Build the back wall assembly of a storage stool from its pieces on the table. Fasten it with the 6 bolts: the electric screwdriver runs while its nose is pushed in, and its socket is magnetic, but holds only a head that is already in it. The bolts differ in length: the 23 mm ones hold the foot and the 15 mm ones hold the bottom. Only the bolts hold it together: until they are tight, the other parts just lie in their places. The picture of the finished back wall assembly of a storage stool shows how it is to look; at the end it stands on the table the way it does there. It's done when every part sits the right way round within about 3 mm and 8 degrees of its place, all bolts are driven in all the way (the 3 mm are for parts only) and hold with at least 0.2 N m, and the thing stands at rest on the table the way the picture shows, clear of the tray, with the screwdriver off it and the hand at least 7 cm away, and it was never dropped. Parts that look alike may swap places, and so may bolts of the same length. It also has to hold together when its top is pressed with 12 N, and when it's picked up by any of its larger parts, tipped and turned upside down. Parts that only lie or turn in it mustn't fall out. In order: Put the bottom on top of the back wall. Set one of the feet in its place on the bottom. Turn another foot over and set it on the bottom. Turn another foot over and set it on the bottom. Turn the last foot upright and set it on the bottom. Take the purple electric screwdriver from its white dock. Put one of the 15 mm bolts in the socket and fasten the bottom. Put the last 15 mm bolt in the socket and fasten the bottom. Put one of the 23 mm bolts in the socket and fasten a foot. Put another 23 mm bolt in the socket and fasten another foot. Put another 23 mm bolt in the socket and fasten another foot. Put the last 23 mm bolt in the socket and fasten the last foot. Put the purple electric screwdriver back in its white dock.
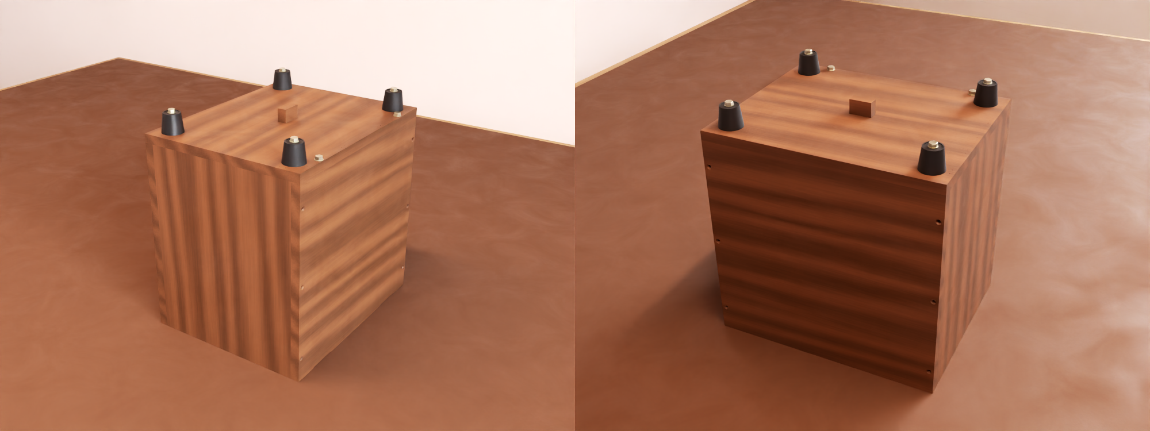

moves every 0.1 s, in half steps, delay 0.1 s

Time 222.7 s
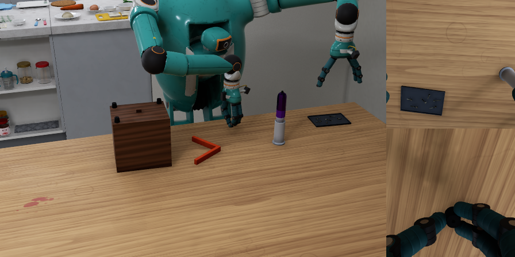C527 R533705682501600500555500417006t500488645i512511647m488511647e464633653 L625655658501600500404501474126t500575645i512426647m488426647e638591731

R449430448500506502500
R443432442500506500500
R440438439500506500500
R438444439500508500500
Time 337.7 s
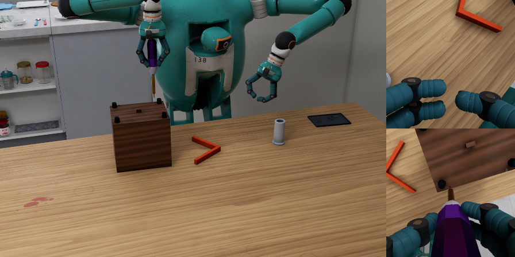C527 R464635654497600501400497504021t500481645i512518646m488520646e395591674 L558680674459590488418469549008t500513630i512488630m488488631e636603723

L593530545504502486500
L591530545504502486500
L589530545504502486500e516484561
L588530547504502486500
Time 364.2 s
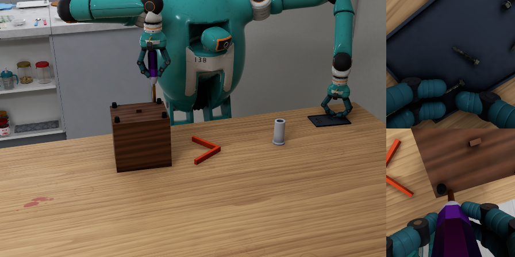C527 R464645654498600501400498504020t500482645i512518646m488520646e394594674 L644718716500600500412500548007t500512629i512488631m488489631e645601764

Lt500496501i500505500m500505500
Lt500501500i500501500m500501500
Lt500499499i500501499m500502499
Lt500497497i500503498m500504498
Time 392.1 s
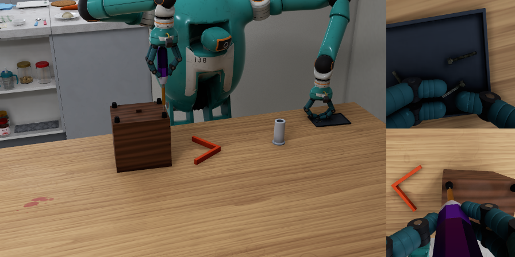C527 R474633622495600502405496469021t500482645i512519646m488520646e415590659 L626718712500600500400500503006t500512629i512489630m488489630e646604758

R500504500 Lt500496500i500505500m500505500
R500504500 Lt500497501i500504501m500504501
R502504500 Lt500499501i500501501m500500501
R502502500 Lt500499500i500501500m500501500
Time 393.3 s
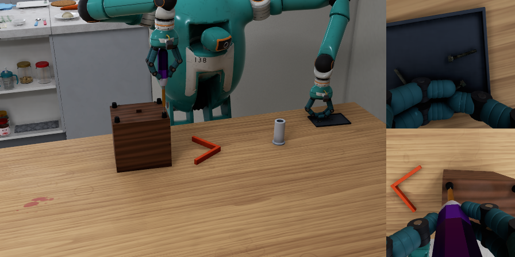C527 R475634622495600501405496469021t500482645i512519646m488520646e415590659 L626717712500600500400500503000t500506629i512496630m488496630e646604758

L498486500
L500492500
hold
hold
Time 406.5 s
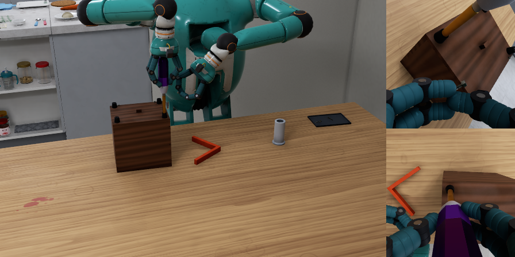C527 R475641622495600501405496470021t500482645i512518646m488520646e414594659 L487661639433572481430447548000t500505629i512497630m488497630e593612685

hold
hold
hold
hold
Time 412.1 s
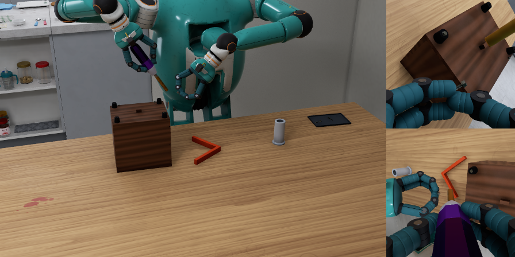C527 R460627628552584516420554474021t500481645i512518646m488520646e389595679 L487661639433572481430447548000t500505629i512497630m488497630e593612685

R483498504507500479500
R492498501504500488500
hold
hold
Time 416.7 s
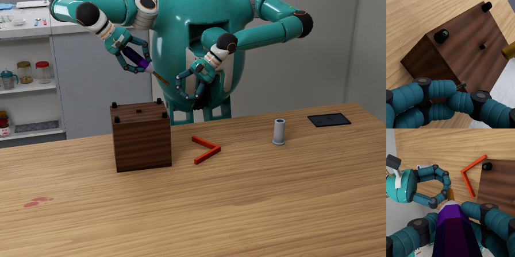C527 R458629631566573517433568472021t500481645i512518646m488520646e384596685 L487661639433572481430447548000t500505629i512497630m488497630e593612685

R524528517482490498500e492492513
R517518510490494499500 Le500502500
R509510505496498497500
L498486498
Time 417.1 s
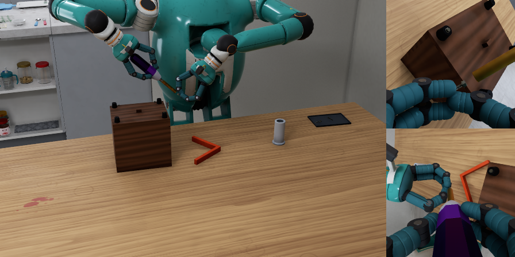C527 R464634634567573514436566461021t500481645i512518646m488520646e383595687 L487661639433572481430447547000t500505629i512497630m488497630e593614684

Ri500478491
hold
hold
hold
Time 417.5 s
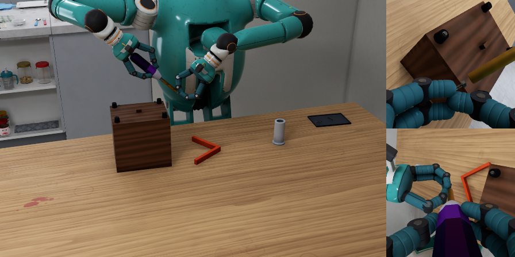C527 R463635634567573513436566461021t500481645i512518646m488520646e383595688 L487661639433572481430447548000t500505629i512497630m488497630e593613685

hold
R500498500
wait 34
R502500502
hold
R504500501m500477491
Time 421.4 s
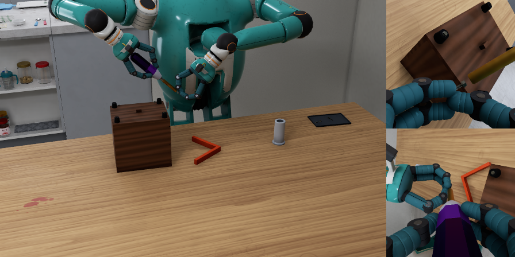C527 R464635634567573513436566461021t500481645i512518646m488520646e383595688 L487661639433572481430447548000t500505629i512497630m488497630e593612685

R504502501
R504502501
R504502501
hold
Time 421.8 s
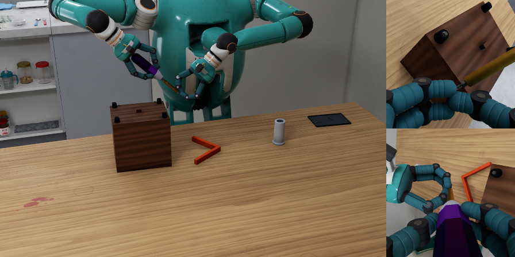C527 R464635634567573513436566461021t500482645i512518646m488520646e383595688 L487661639433572481430447548000t500505629i512497630m488497630e593612685

R502500502498498502500
R500498500494494499500
R500498500488488498500
R500500500482484498500
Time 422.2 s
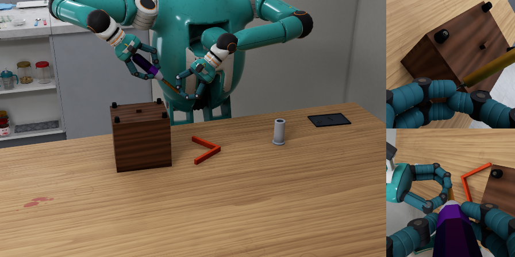C527 R465636634567573513438565457021t500482645i512518646m488520646e383595688 L487661639433572481430447548000t500505629i512497630m488497630e593613685

R500500500494494499500
R500498500514514502500
R500500500526526504500
R500500498527528506500
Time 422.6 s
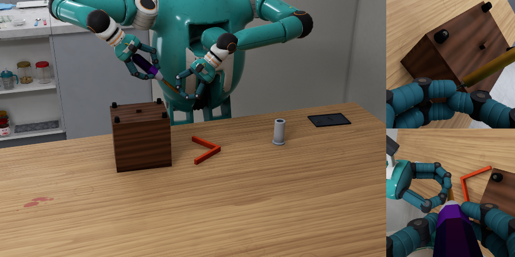C527 R465636634567573513438565456021t500482645i512518646m488520646e383595688 L487661639433572481430447548000t500505629i512497630m488497630e593613685

R502500498527528506500
R502500500525526506500
R502500500520518503500
R502500500512510502500
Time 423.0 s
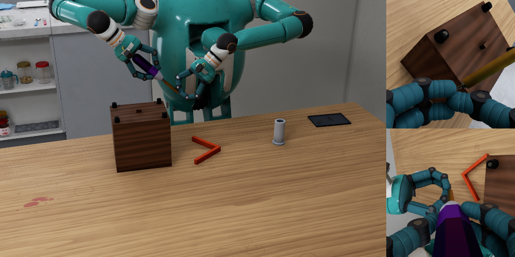C527 R465636634567573514429568484021t500482645i512519646m488520646e383595687 L487661639433572481430447548000t500505629i512497630m488497630e593613685

R500498500502504500500
R498496500496498499500
R498496502496496499500
hold
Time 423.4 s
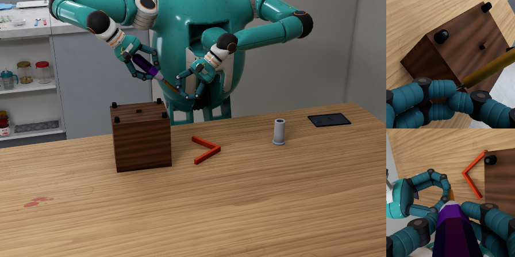C527 R465636634567573514428569489021t500482645i512519646m488520646e383595687 L487660639433571481430447548000t500505629i512497630m488497630e593612685

hold
hold
hold
hold
hold
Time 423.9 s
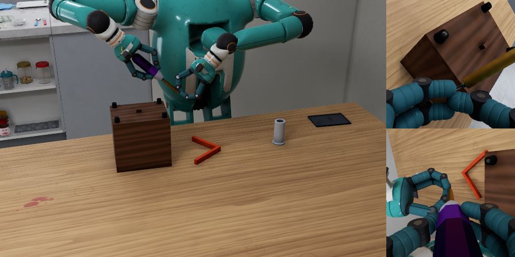C527 R465636634567573514428569488021t500482645i512519646m488520646e383595687 L487661639433572481430447548000t500505629i512497630m488497630e593612685

hold
hold
hold
hold
hold
R498498500
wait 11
R498496500502502500500
R496494499504504501500
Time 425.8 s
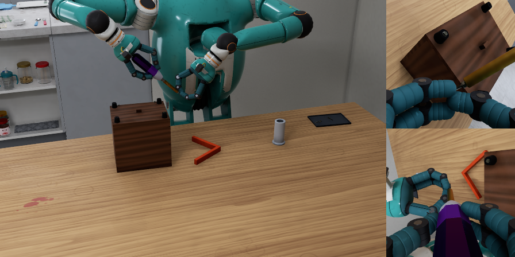C527 R464636634567573514428569488021t500482645i512519646m488520646e383595687 L487661639433572481430447548000t500505629i512497630m488497630e593612685

R494494499506506501500
R494494499506506501500
R496494499504504501500
R498496500502502500500
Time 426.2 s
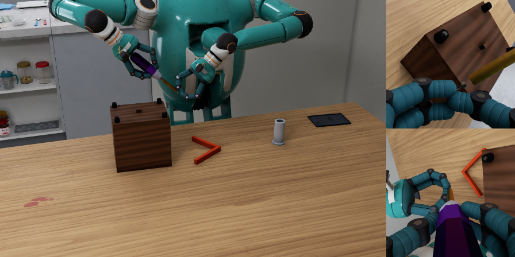C527 R463635634567572515428569494021t500482645i512519646m488520646e383595687 L487661639433572481430447548000t500505629i512497630m488497630e593612685

hold
hold
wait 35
R502500500492492499500
R502502500480480497500
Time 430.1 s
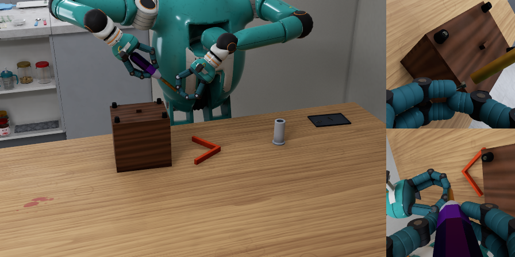C527 R463634634567572515428569494021t500482645i512519646m488520646e383595687 L487661639433572481430447548000t500505629i512497630m488497630e593612685

R504502503472472496500
R504502503471472494500
R504502501480480495500
R504502501492492499500
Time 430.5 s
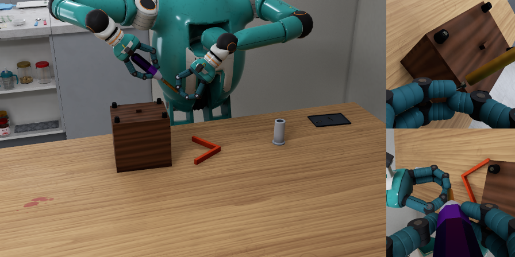C527 R464635634567573513434567467021t500482645i512519646m488520646e383595688 L487661639433572481430447548000t500505629i512497630m488497630e593612685

R504502501496496499500
R502500500492494499500
R502498502490492499500
R501498504492490499500
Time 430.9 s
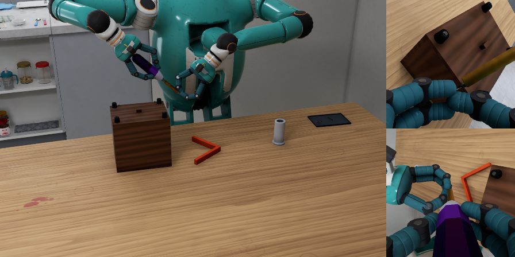C527 R465636634567573513436566460021t500482645i512519646m488520646e383596687 L487661639433572481430447548000t500505629i512497630m488497630e593612685

R500500502498496500500
R498502500506506501500
R498502498514514502500
R499500496518518502500
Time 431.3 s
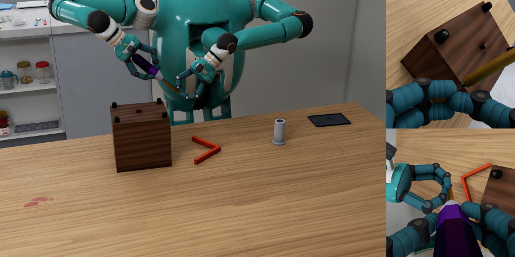C527 R465636634567573513436566461021t500482645i512519646m488521646e383596688 L487661639433572481430447547000t500505629i512497630m488497630e593613685

R501498494518518504500
R503496496518518504500
R504496501516516502500
R503496505516516502500
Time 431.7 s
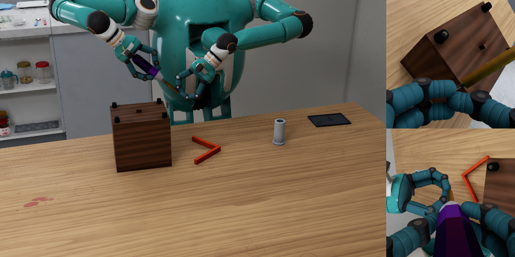C527 R465636633567573514430569479021t500482645i512519646m488521646e383596686 L487661639433572481430447548000t500505629i512497630m488497630e593612685

R499498504516516504500
R497500504516516504500
R496500501506506501500
R496502499492492497500
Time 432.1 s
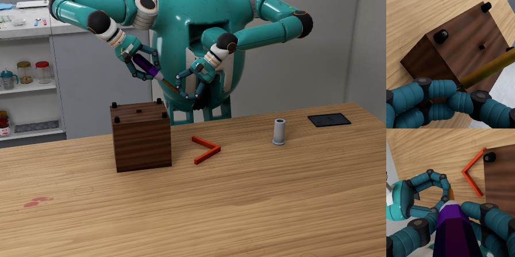C527 R465636634567573515427568495021t500482645i512519646m488521646e383596687 L487660639433572481430447548000t500505629i512497630m488497630e593612685

R498500498482482496500
R501498496476478497500
R502496498474476496500m500476490
R502496502475474494500
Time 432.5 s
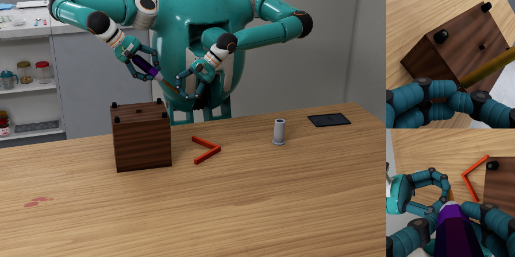C527 R465636633567573513431568475021t500482645i512519646m488521646e383596687 L487661639433572481430447548000t500505629i512497630m488497630e593612685

R501496504475474494500
R499496504475474494500
R497498504474474496500
R498500502475476494500
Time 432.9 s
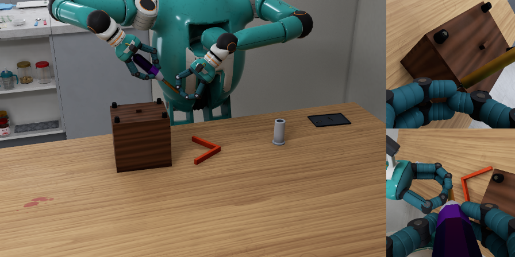C527 R465636634567573513441563450021t500482645i512519646m488520646e383596687 L487660639433572481430447548000t500505629i512497630m488497630e593612685

R500500500480482495500
R500498500488488498500
R500498500496496499500
R498498500504502501500
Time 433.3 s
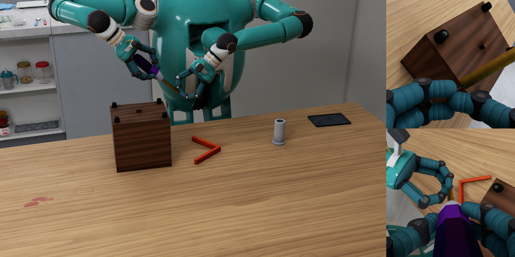C527 R465636634567573512449557435021t500482645i512519646m488521646e382596688 L487661639433572481430447548000t500505629i512497630m488497630e593612685

R498498500504504501500
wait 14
Ri500478490
hold
hold
hold
hold
hold
hold
hold
Lt500498499i500502499
Lt500501499i500499499m500499500
Lt500504500i500495500m500495500
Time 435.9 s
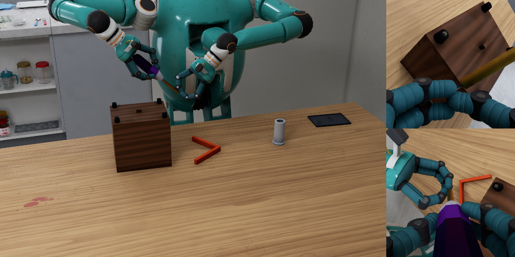C527 R465636634568573512448558437021t500482645i512519646m488520646e382596688 L487661639433572481430447548000t500505629i512497630m488497630e593612685

Lt500506501i500493500m500493501
Li500493501
hold
Li500498500
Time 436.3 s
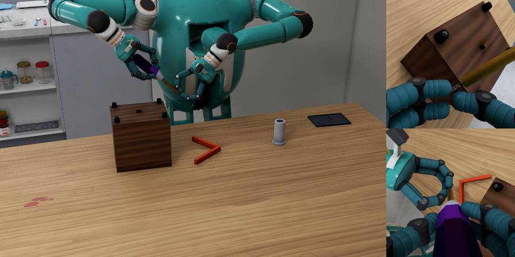C527 R465636634568573512448558437021t500482645i512518646m488520646e382596688 L487661639433572481430447548002t500510629i512491630m488491630e593612685

hold
Lt500504500i500497500m500496500
hold
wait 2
L500502500
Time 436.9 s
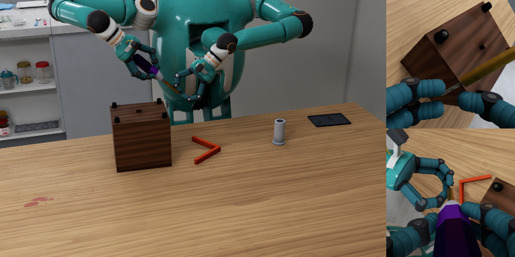C527 R465636634568573512448558437021t500482645i512518646m488520646e382596688 L487661639433572481430447548011t500515630i512487631m488487631e593612685

hold
R498496500 L504502501
L510500501
R496494499 L516500504502498500500
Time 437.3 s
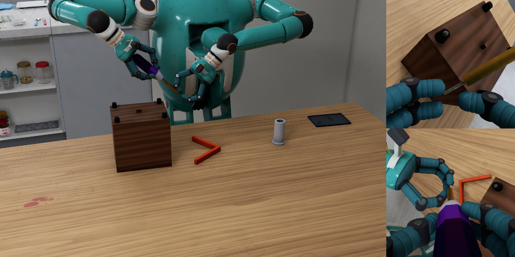C527 R464636634568573512448558437021t500482645i512518646m488520646e382596688 L488661639433572481430447548012t500515630i512487631m488486631e593613685

R492488501500500502500 L525502508506494501500
R488482502499500508500 L537506513512488500500t500498500i500501500m500502500
R489478507498500516500 L548512521522478499500
R496476518494500525500 L561518529531470498500
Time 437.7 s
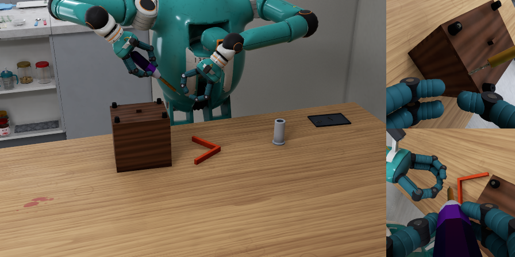C527 R462633634565576511446556437021t500482645i512518646m488520646e382595689 L494662641434573481427444539010t500514630i512487631m488487631e598612687

R506474531493500537500e512478489 L576524535536462499500i500501500
R514476542492500545500 L586526538540456500500e562484537
R521480549491500551500 L591530541541454498500
R523482550491500553500 L591526541539454495500
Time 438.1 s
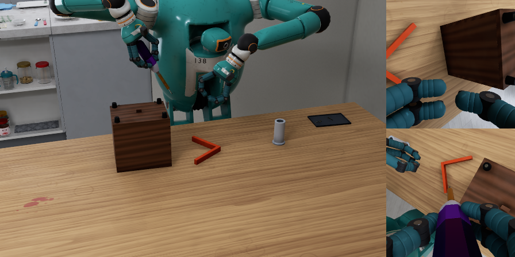C527 R464628643535593506431530434021t500481645i512518646m488520646e386591684 L514668650441579483421439493008t500513630i512488631m488488631e613609696

R524496544491500551500 L593536545539454495500
R519500535492500545500 L591530545537452495500
R515502524493500535500 L593530543537450495500
R510502516497500524500 L593528543535450495500e547484555
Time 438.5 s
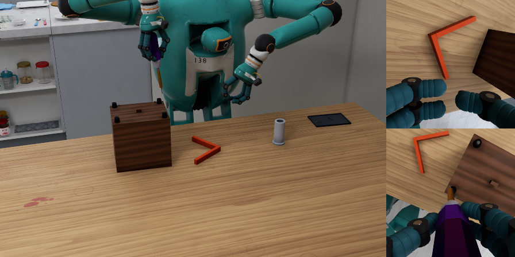C527 R467628650505600500425504434021t500481645i512518646m488520646e395590674 L532674659448584486428448454008t500513630i512488631m488488631e622607704

R505504509498500514500 L591530543535450495500
L591532543533450494500
Ri500479491 L591534543531448494500
L589532541529448492500e531486555
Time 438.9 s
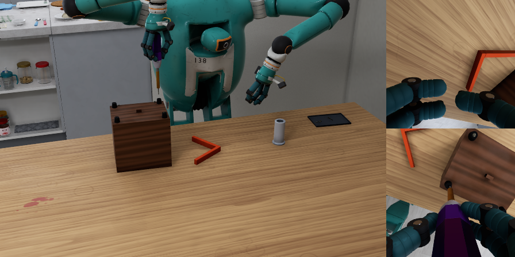C527 R468629652496600499425496434021t500481645i512518646m488520646e400589669 L552681668456589489452466419008t500513630i512488631m488488631e633605717

L589532541529448492500
L589530541527446492500
L589530541525446491500
L589532541525446491500
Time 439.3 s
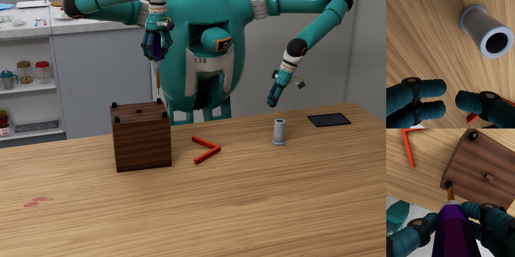C527 R468629652496600499425496434021t500481645i512518646m488520646e400589669 L572688677465593492488487401008t500513630i512488631m488488631e639603729

L591536543524444489500e513490550
L593538545522444489500
L591538543520444489500
L589540545520444489500
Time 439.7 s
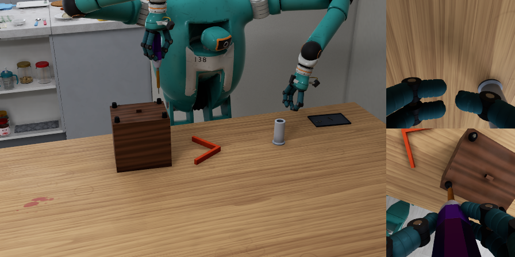C527 R468629652496600499425496434021t500481645i512518646m488520646e400589670 L593696687475597495530504405008t500513630i512488631m488488631e643601741

L588536538518444488500
L586538536516442488500
L580540537516442488500
L570540532514444488500e503502508
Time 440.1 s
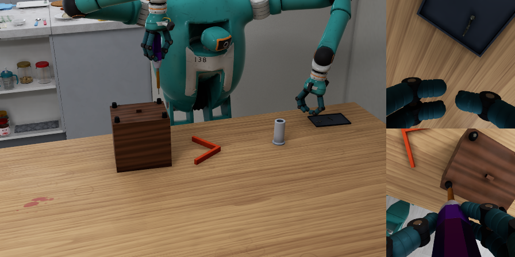C527 R468629652496600499425496434021t500481645i512518646m488520646e400589670 L612705695484599499568511428008t500513630i512488631m488488631e644601750

L553538524510450487500
L535532513508460489500
L519520507505472493500
L507518505505484495500
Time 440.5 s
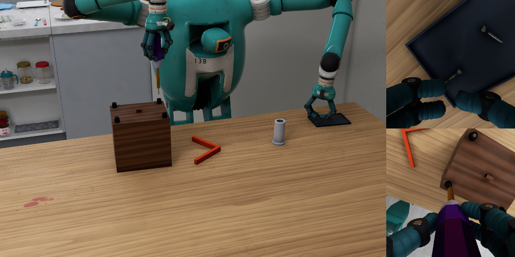C527 R468629652496600499425496434021t500481645i512518646m488520646e400589669 L623712700492600502590509456008t500513630i512488631m488488631e645603751

L502512502
L500506498500498500500
hold
hold
